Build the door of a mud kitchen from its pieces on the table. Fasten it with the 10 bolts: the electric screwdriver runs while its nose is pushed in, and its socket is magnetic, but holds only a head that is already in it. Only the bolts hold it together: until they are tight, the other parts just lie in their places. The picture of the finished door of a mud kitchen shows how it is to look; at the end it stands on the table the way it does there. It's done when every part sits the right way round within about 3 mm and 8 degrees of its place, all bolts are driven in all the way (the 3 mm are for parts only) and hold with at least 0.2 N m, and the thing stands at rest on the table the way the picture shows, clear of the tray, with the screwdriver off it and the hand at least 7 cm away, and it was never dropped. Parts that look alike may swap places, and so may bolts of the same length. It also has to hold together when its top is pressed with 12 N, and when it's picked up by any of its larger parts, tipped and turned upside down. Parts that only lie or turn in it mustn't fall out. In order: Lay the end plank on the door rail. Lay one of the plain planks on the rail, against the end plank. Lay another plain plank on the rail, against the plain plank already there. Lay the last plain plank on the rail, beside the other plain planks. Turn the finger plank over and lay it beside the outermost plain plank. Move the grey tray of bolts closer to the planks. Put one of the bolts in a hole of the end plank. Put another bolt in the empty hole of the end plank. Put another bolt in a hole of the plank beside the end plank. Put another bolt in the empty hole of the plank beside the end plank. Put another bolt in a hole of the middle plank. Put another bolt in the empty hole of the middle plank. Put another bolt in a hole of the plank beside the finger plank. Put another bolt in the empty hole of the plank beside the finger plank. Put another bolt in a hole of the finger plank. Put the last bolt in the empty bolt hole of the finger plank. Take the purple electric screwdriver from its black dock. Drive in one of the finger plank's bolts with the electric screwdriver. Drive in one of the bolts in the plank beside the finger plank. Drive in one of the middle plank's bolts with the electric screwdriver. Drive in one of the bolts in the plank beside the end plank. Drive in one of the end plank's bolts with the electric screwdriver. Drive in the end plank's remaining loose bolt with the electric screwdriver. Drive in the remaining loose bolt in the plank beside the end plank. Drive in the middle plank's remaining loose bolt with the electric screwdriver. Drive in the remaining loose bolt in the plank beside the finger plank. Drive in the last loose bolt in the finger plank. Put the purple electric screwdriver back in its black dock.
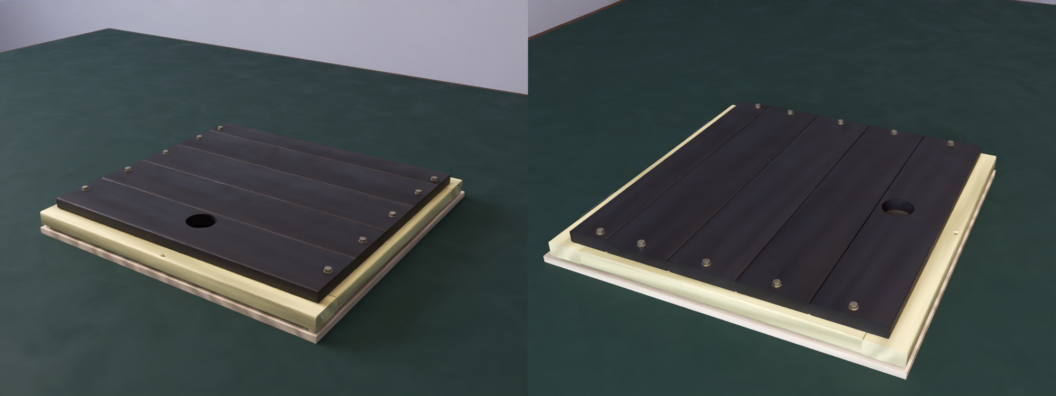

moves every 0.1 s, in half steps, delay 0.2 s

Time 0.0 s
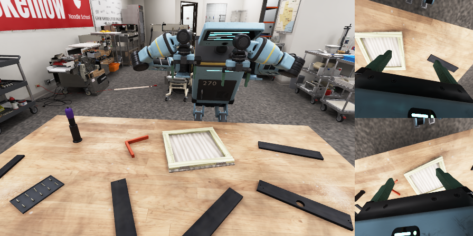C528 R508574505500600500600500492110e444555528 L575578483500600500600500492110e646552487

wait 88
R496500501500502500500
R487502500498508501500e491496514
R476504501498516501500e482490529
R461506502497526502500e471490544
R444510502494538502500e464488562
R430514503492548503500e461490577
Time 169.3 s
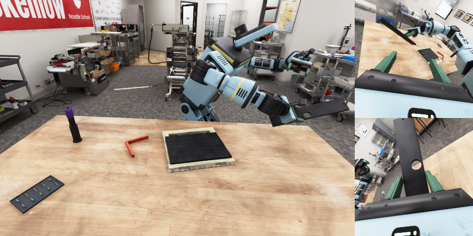C528 R639593436587533537512558420059e528552454 L673565511443520420418476552087e707580627

R537458589519488468500 L505496486497496532500
R536460588516488468500 L504498492498498521500
R535462589516490468500 L502500496500500513500
R535464589517492467500
R533466587517492467500
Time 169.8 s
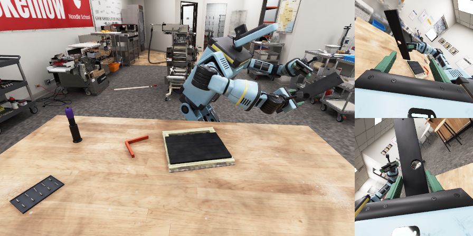C528 R649582461587501550539562432059e529558452 L675564507443500418428451549087e705591625

R532468586516492468500
R533472583516494468500
R532474579516496468500
R528478567514496472500
R521484554510498477500
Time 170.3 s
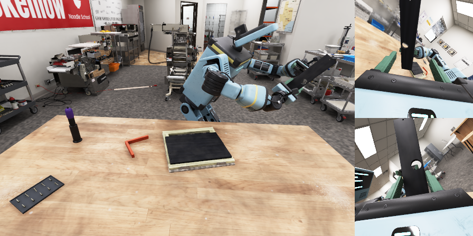C528 R658573484578467553561557445059e541563449 L675564507443500418429450550087e704591624

R513490540508498484500e546504498
R510494527506498491500 Le501498502
R506494515504500495500
R502496506500500497500
hold
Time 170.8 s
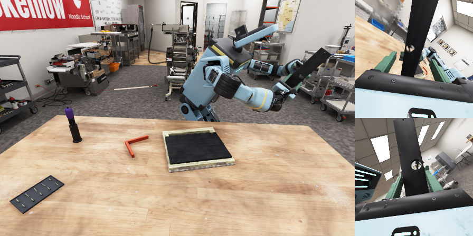C528 R663569496570451551571550451059e555566448 L675563507443500418429450550087e705592624

hold
hold
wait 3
L498500497
L494498492
L488498484500500500503
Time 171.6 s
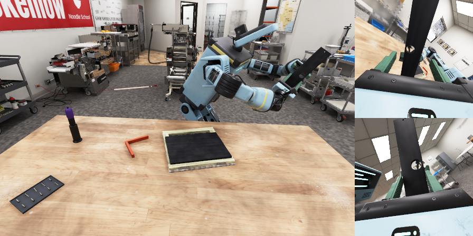C528 R663570496570451551571550451059e556566448 L675564507443500418429450550087e704591625

L483500478
L480500470498498501493
L475500464
L475500464
L480500470
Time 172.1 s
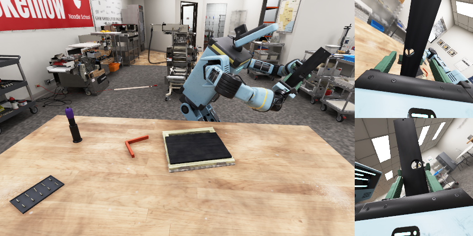C528 R663570496570451551571550451059e556566448 L670564501443499418429450550081e704591620

L484500479
R500498500 L490500487
L495500494
hold
L500500500
